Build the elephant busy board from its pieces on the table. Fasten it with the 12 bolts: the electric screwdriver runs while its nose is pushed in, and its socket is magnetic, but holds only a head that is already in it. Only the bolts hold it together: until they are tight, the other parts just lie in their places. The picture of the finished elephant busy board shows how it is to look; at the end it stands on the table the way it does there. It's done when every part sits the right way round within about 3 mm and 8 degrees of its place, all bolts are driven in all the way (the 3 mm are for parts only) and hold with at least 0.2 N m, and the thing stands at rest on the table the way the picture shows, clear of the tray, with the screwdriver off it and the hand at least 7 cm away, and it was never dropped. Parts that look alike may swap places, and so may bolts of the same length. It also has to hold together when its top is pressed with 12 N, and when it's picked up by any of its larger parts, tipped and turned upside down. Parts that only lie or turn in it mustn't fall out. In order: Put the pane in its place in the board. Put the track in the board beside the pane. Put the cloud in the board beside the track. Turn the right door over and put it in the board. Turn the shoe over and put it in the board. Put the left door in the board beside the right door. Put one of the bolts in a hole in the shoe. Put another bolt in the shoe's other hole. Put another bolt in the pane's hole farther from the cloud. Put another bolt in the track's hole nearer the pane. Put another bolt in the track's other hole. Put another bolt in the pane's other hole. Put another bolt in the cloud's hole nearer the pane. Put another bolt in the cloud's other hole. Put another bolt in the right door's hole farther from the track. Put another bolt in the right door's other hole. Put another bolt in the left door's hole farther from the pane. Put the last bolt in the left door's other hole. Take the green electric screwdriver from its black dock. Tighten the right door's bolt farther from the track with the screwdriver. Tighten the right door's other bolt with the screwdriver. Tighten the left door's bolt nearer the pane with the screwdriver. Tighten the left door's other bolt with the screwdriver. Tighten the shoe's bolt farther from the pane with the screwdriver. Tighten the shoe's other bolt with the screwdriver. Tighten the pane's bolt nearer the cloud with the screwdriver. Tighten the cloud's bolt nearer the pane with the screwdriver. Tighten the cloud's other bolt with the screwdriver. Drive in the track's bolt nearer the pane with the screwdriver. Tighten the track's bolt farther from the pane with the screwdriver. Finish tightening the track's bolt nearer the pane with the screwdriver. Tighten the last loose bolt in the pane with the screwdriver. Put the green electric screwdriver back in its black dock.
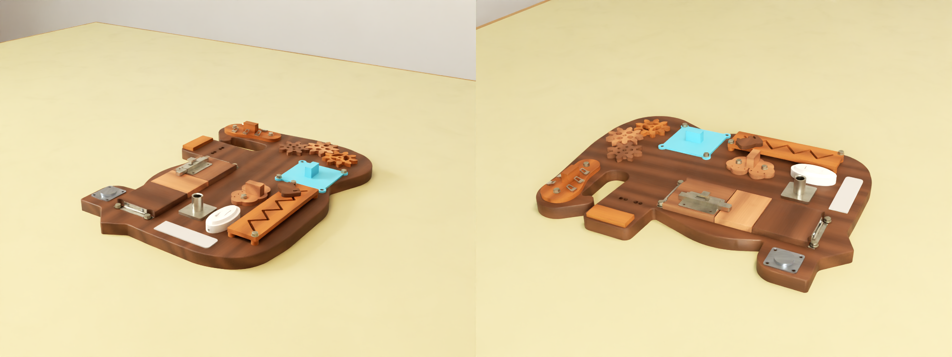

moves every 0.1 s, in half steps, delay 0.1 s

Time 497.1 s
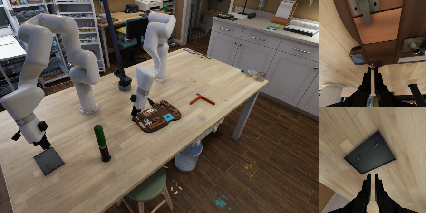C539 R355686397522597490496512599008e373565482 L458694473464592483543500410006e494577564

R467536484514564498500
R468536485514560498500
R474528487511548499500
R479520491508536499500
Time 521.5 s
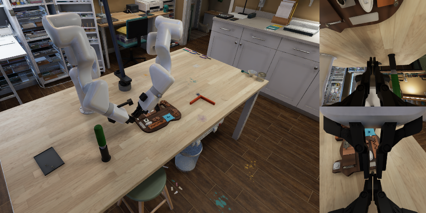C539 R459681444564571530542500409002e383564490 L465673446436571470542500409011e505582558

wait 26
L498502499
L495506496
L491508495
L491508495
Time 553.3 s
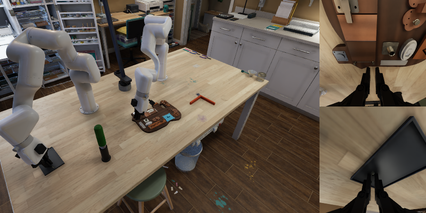C539 R361700382529596499506500600008e372574458 L463694464477596484558500419011e488580561

hold
hold
R500504503500500500490
R500500503
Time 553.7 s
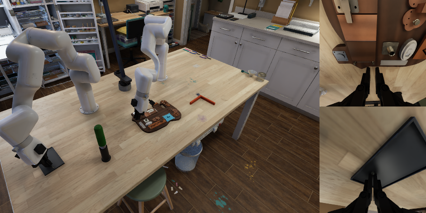C539 R361700382529596499506500600002e372574458 L463694464477596484558500419011e488580561

hold
R502504501
hold
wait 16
R502498501500498500500 L500494500499500502500
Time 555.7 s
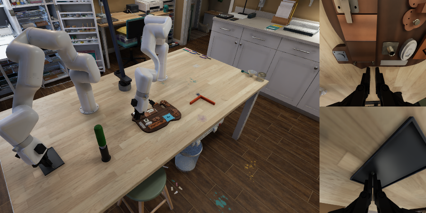C539 R361700383529596499506499600002e372574458 L463694464477596484558500419011e488580561

R506478505497492500500 L502476494498502506500
R513456513493480499500 L508452483494506513500
R525448527481452498500 L519430464486512527500
R541464548474426497500 L523418452480518538500
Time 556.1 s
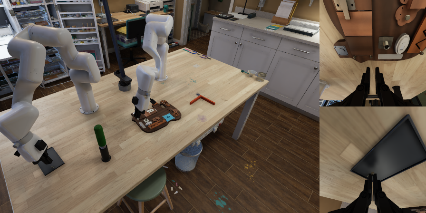C539 R364693385530595498490506599002e373570465 L465685461467592480555502416011e493578563

R551480558470414496500 L527416447476518543500
R552484559467410497500 L522418446474518546500
R552494564467410497500 L510444452477514538500
R552498564464408497500 L497478462483510528500
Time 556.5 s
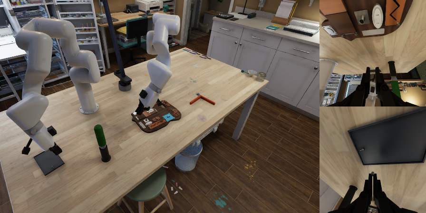C539 R374690397534594496435527571002e375566478 L469670450441576471545501411011e503578562

R553498565464408497500 L479502475
R551496561462410496500 L484514485496502505500
R551494555462410496500 L489512491
R553490549462410496500 L492508497
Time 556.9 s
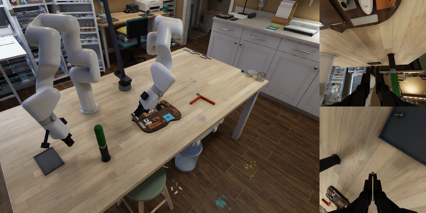C539 R385690410539592495409540509002e377564490 L466672447436571471542500409011e504581558

R557484535461410495500 L496506499
R559484522462410493500
R567484515461412492500
R574484516459410491500 L498500499
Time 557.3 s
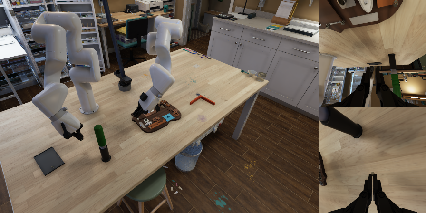C539 R398686415546589497427536442002e377564497 L465672446435570470542500409011e504581558

R579484522459412488500
R589482530461412485500
R593480540462416483500
R597476549466420481500
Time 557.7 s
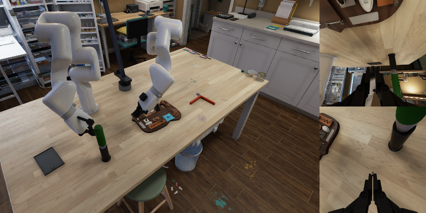C539 R415683421554584504478518404002e376564500 L465672446436570470542500409011e504582558

R595478557471428479500
R591480562478438480500
R588482562486448479500e503500505
R589480558495458481500
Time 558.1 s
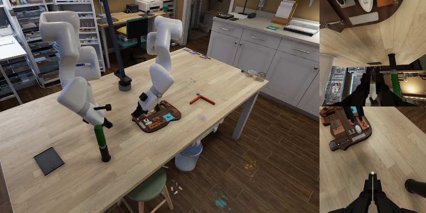C539 R434678434561578516525501403002e375564502 L465672446436570470542500409011e504582558

R594482546501470483500
R592488535504480488500
R578502524506488492500
R560514517504494495500
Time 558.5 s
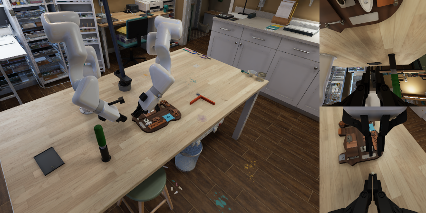C539 R452676442564572528541500409002e378564497 L465672446436571470542500409011e504581558

R540524514502498497500
R527520508
R513514506
R507506501
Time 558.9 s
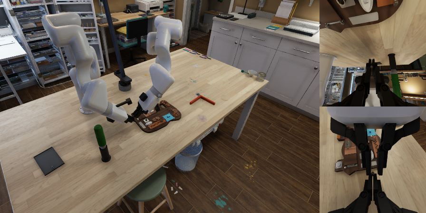C539 R459680444564570530542500409002e382564491 L465672446436571470542500409011e504581558

R503504500
R503504500
hold
hold
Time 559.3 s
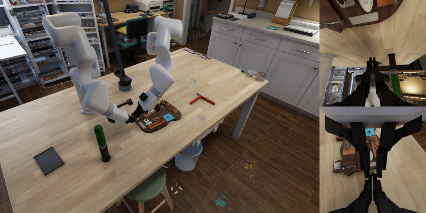C539 R459681444565570530542500409002e382564490 L465672446436570470542500409011e504581558

R500500500
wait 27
L496506499
L491510498
L488512498
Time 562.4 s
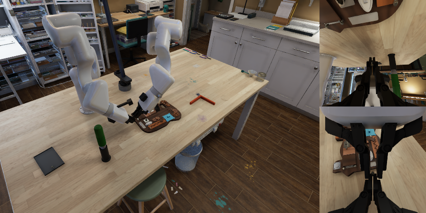C539 R459681444564570530542500409002e382564490 L464674446435571471542500409011e504582557

L492506497
L497504498
L498504499
L498502499
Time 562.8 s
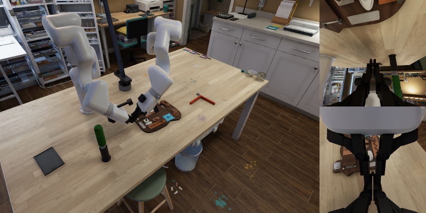C539 R459681444564570530542500409002e382564490 L463675446436570470542500409011e503583556

L498502499
hold
L497500500
hold
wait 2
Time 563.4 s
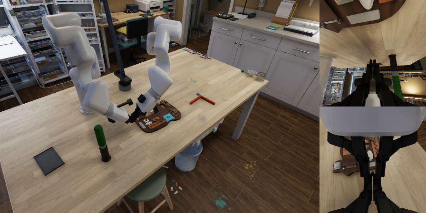C539 R459681444564570530542500409002e382564490 L463675446436570470542500409011e503583556

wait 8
L500502500502500501489
hold
hold
hold
hold
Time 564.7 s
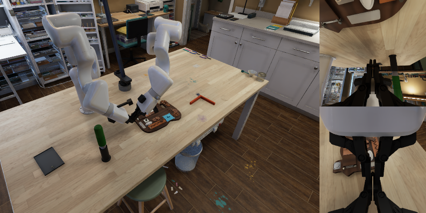C539 R459681444564570530542500409002e383564490 L463675446435570471542501409007e503583556

hold
hold
hold
hold
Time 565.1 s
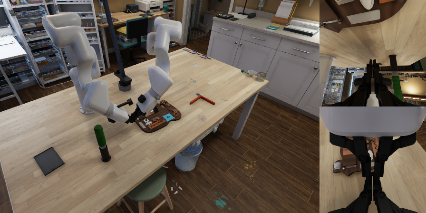C539 R459681444564571530542500409002e382564490 L463675446435570471542501409006e503583556

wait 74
R501498498500500500514
R501498498500500500503
hold
hold
hold
hold
R494496498
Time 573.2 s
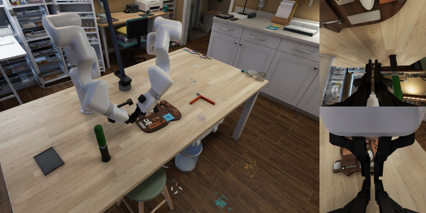C539 R459681444564571530542500409008e383564490 L463675446435570471542501409006e503583556

R475484490
R451478482499504502500 L506496505498504496500
R426484477495508503500 L523482516493512489500
R412496476495514506500 L537476527485526478500
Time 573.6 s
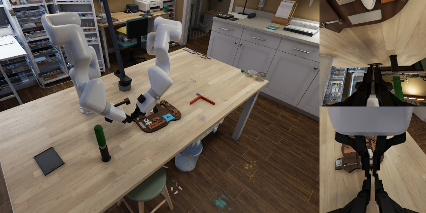C539 R453677441564571528540499409008e378564496 L463675447436571472540499408006e503582558

R406506461497526510500 L539494541475548460500
R403516449502542517500 L530516552471568446500
R403522441511558519500 L525520555469578442500
R408522440521570519500 L526520554475580445500
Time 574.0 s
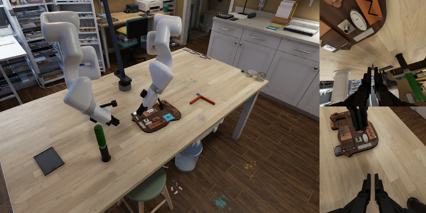C539 R431680431562578511513503401008e375564502 L471675457452585480493473404006e502577564

R408524440531582519500 L528522555481586447500
R414522447538588517500 L526522554487588449500
R418520455540594514500 L529522556492592453500
R426514467538592510500 L528520555498592458500
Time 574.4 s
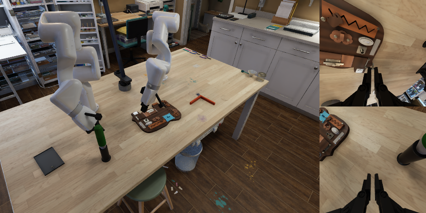C539 R413684420554584495453525416008e376564501 L477679468476597492430477433006e500574568

R431514474541592507500 L525520555505594461500
R434514473540592504500 L525520555511596463500
R444516474540592501500 L525518555519594466500
R450514470538592500500 L525520555525594469500
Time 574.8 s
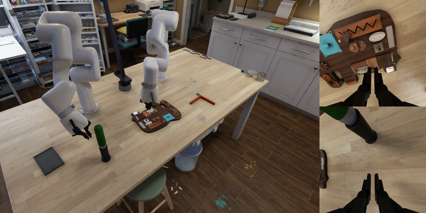C539 R401687415547588488416539463008e377564499 L482683478498600504401499484006e498573569

R453514466538594497500 L527518557531596474500
R457512458537596496500 L527516557536592477500
R460512451537596496500 L524514550538580484500
R459508445535596495500 L519514543537570489500
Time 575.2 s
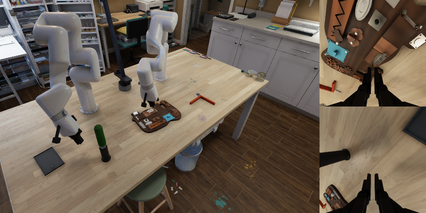C539 R390690406538591483419541542008e378564491 L488687491525595519416511554006e497574568

R461508443535596492500 L517516536536560490500
R461508446530594491500 L510518529526546493500
R459508442530598491500 L506526518517528495500
R461508449529592490500 L504530508510512497500
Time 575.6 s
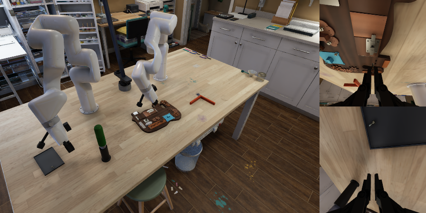C539 R383691396532593481460531586008e377565481 L491690496537589526439502579006e496576565

R466506453526584490500 L500522503
R468506460522574492500 L498512499
R473504460519568492500 L500504497
R473506463518566494500 L500504500
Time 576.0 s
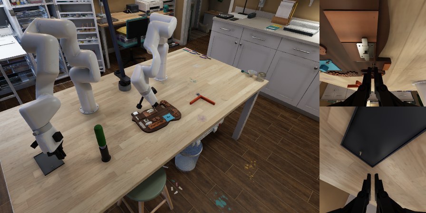C539 R376693387527594481517515597008e376567473 L491694497538588528441500581006e496578562

R475506465516564492500 L502504501
R476506469515556494500e493510474
R480506474512546494500 L500502500
R485504483508532496500
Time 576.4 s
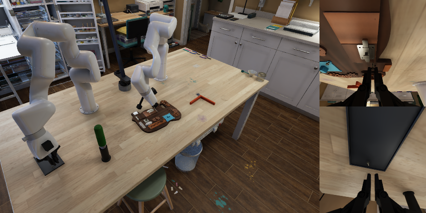C539 R371694380523596482557502582008e375569467 L491694497538588528441500581006e496578562

R492502491
hold
R502502501500500500500
hold
